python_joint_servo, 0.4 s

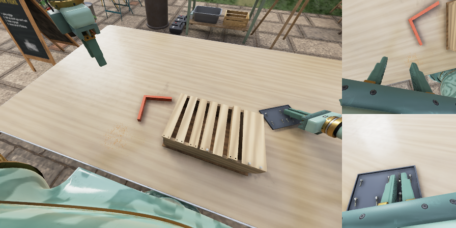R joints 66 68 -72 86 -63 24 -60, 637 -368 18, 69 48 -54, 57 -82 0, 11. L joints 148 66 -115 114 -109 119 -25, 452 330 246, -1 0 -100, -50 -86 1, 49. Torso joints 199. Base. Head 18 57. Camera 197 22 457, 52 17 -84, 31 -95 0
right.servo_j([1.150, 1.194, -1.255, 1.496, -1.093, 0.415, -1.041])
right.gripper.move(0.011)
left.servo_j([2.584, 1.146, -2.011, 1.985, -1.904, 2.083, -0.438])
left.gripper.move(0.049)
torso.move(0.199)
base.move(0.000, 0.000, 0.000)
head.move(0.313, 0.993)

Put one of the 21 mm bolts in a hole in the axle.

right.servo_j([1.148, 1.195, -1.250, 1.494, -1.088, 0.426, -1.054])
right.gripper.move(0.003)
